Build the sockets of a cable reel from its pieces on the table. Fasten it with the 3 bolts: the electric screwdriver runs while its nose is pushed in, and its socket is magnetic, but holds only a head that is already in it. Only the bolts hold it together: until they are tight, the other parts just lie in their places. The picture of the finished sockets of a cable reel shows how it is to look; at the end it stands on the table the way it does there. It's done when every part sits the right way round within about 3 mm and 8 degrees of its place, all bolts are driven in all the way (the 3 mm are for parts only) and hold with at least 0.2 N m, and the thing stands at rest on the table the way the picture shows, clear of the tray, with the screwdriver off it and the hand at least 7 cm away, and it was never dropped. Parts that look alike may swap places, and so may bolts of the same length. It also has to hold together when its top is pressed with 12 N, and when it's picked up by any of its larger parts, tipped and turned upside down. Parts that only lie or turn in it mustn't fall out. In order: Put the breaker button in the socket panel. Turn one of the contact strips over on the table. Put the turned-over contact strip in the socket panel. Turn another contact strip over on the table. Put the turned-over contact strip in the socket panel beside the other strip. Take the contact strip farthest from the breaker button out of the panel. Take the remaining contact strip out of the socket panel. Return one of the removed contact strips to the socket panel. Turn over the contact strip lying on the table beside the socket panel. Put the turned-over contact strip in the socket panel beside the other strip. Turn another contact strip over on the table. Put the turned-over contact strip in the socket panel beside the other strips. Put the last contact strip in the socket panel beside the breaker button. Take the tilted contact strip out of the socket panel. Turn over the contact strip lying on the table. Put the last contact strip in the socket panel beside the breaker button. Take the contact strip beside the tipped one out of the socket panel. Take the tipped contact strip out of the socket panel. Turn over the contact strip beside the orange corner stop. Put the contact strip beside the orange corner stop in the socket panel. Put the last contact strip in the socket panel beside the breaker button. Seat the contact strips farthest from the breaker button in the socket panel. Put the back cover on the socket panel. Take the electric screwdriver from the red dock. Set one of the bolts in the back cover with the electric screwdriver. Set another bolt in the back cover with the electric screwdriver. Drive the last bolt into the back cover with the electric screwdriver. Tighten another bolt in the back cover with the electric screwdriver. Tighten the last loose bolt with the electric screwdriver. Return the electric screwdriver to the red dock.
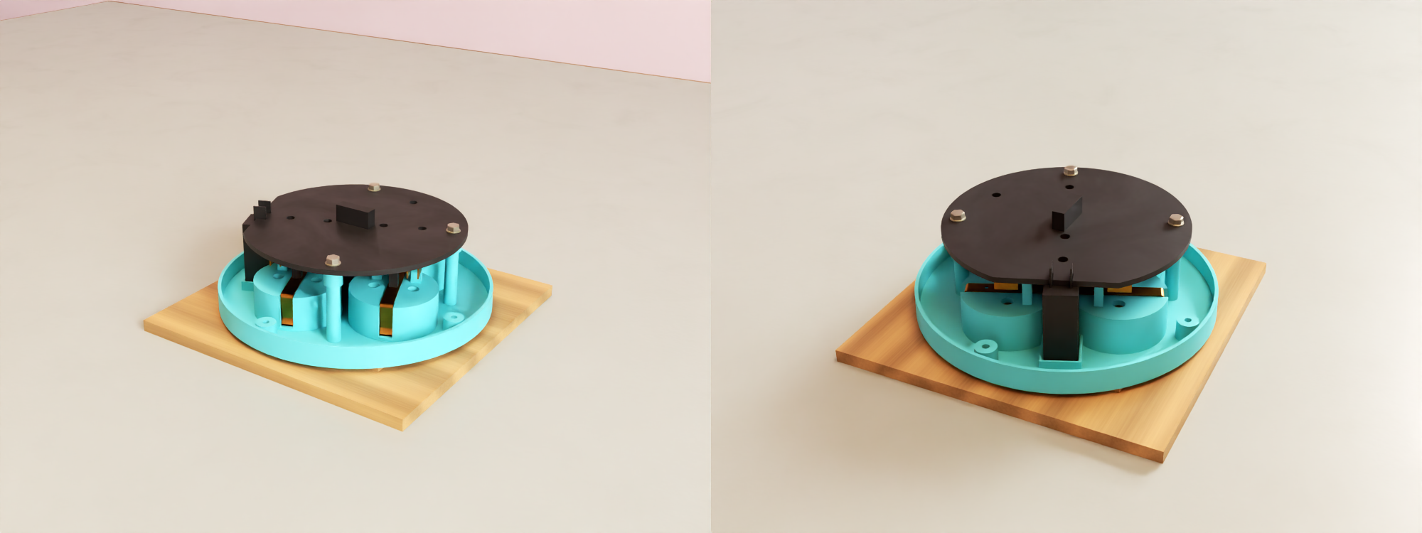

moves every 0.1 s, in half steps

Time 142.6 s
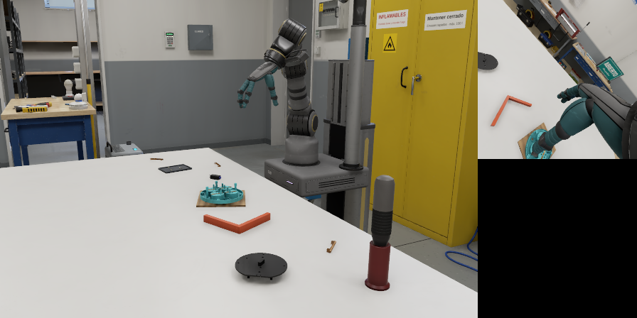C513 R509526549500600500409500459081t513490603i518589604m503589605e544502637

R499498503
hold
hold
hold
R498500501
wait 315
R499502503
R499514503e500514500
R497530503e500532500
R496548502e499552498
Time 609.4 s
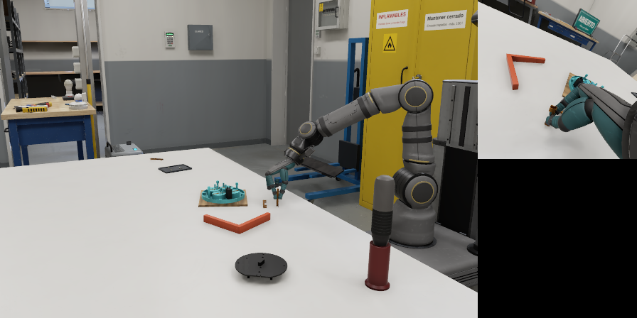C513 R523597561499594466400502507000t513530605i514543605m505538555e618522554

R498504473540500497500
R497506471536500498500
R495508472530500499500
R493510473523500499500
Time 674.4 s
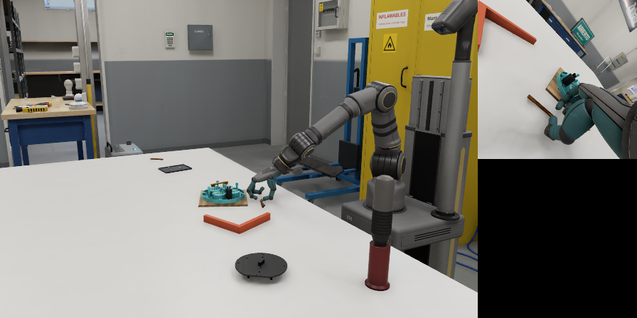C513 R511604573488599500401488504008t515525591i515554592m505537562e609527601

R496496502
R496496502
R496496500
R494498502
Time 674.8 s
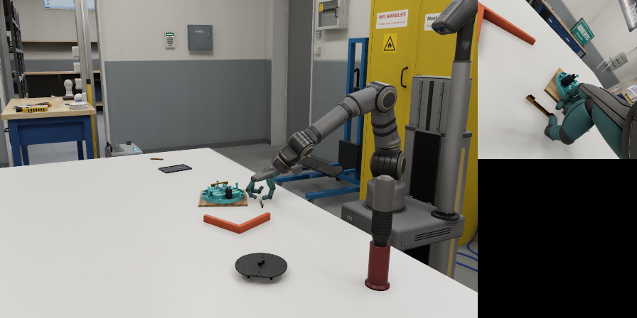C513 R511604573488599500401488504008t515525591i515554592m505537562e609527601

R494498502
R494498500
R494498500
R494498500
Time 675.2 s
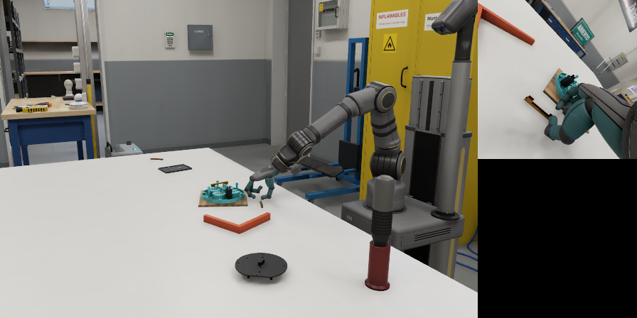C513 R510603573488599500401488504008t515525591i515554592m505537562e608527601

R496488502503500497500
R501474502506500493500
R504464505515500483500
R509462507524502473500
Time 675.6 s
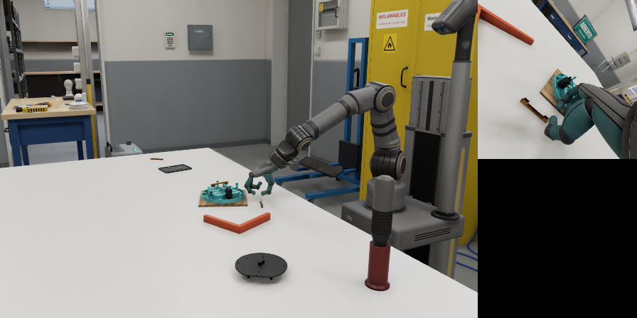C513 R510599573493600505400493504008t515525591i515554592m505537562e608527602

R511468506524502469500
R512478502520502475500
R506488500513502484500
hold
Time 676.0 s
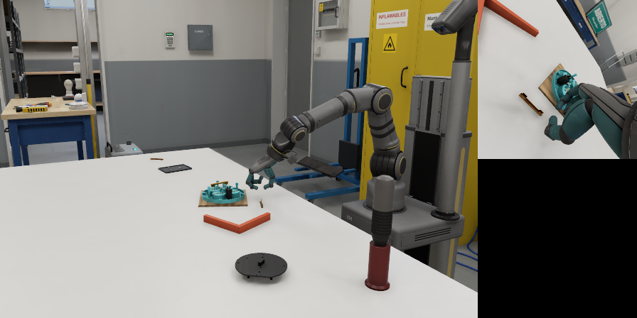C513 R512596574507598517400506505008t515525591i515554592m505537562e605528600

R500498500503500497500
hold
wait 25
Rt500499501i499502502
Rt500493508i498510509
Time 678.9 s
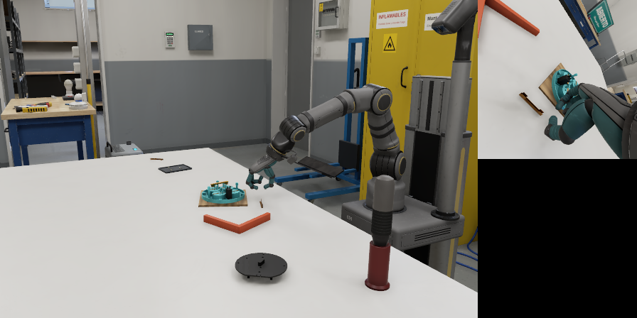C513 R512596574508598517400507505008t515525591i515554592m505537562e605529599

Rt500480513i498523513
Rt499472512i498530509
Rt499473505i500523502
Rt498483499
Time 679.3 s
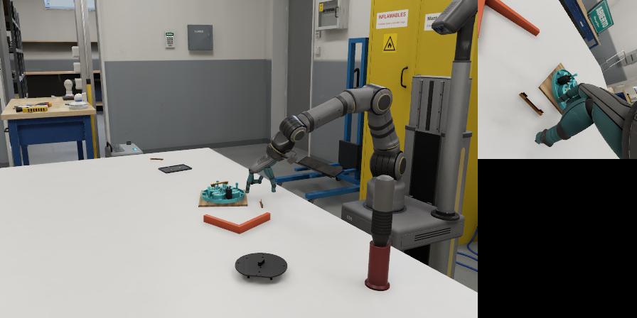C513 R512596574508598517400507505052t514497605i512586605m505537562e605529599

Rt499492498i501503499
hold
hold
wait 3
Rt500503501i500496501
